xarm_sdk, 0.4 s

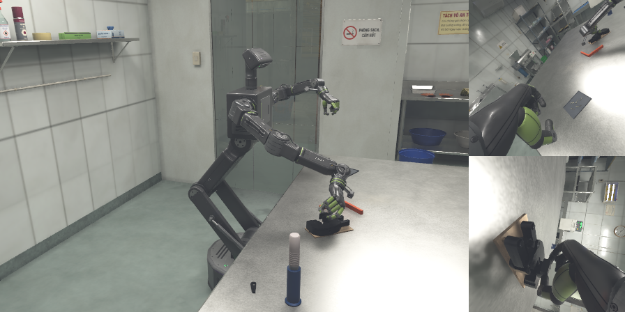R 508 -546 57, -59 -54 -60, 66 -75 3, 13, tips 17 27 107, 17 66 108, 6 45 62, -10 43 56, -22 42 51. L 400 301 287, 16 -14 -98, -75 63 -21, 16, tips 17 -25 106, 17 -69 107, 6 -43 74, -10 -40 66, -21 -39 59. Base. Camera 712 -1966 749, -36 89 -30, 93 37 -2
right.set_servo_cartesian([507.7, -545.5, 56.7, 176.8, 53.0, 38.5])
right.set_gripper_position(120)
right.move_thumb(17.2, 26.9, 106.8)
right.move_index(17.4, 65.8, 107.6)
right.move_middle(6.2, 45.1, 62.5)
right.move_ring(-10.1, 43.4, 55.7)
right.move_little(-22.0, 42.0, 50.9)
left.set_servo_cartesian([400.0, 301.3, 286.9, -167.9, -0.1, -130.0])
left.set_gripper_position(139)
left.move_thumb(16.8, -25.3, 106.5)
left.move_index(17.1, -68.5, 107.4)
left.move_middle(6.0, -43.5, 74.2)
left.move_ring(-9.8, -40.3, 66.0)
left.move_little(-21.0, -39.0, 59.2)
base.move(0.0, 0.0, 0.0)

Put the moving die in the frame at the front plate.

right.set_servo_cartesian([508.0, -544.8, 47.5, 178.4, 52.9, 39.9])
right.set_gripper_position(0)
right.move_thumb(17.0, 36.9, 102.8)
right.move_index(19.4, 53.9, 101.7)
right.move_middle(6.2, 45.0, 62.7)
right.move_ring(-10.3, 43.6, 55.5)
right.move_little(-21.7, 42.0, 51.0)
left.set_servo_cartesian([400.1, 301.3, 286.8, -167.9, -0.1, -130.0])
left.set_gripper_position(141)
left.move_thumb(17.3, -24.9, 106.1)
left.move_index(17.0, -68.7, 107.3)
left.move_middle(6.6, -43.4, 74.3)
left.move_little(-20.7, -39.3, 59.0)
base.move(0.0, -0.1, 0.0)
